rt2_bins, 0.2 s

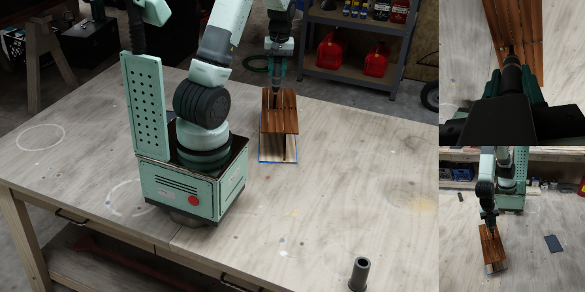R 461 -71 270, 1 1 -100, 37 -93 -1, 31. Camera -927 -554 1003, 72 37 -58, 45 -89 -1

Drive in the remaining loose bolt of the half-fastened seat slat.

0 129 129 138 128 128 128 254
